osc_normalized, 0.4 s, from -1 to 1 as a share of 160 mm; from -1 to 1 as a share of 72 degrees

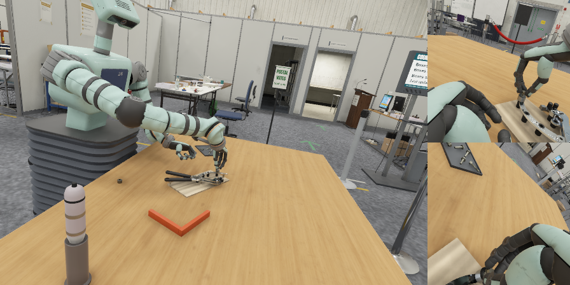R 614 -17 52, 0 -1 -100, 42 91 -1, 3, tips 12 32 104, 20 48 105, 5 47 104. L 487 -16 53, 61 -61 -50, -70 -71 0, 5, tips 15 -27 90, 15 -52 91, 5 -37 62. Base. Camera 739 -945 449, -16 94 -30, 97 21 14

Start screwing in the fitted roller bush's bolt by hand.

[-0.012, 0.004, -0.003, 0.001, 0.004, -0.559, 0.99, 0.000, 0.000, 0.000, 0.000, 0.000, 0.000, 0.000, 0.000, 0.000, 0.000, 0.000, 0.000, 0.000, 0.000, 0.000, 0.88, 0.000, 0.000, 0.000, 0.000, 0.000, 0.000, 0.000, 0.000, 0.000, 0.000, 0.000, 0.000]
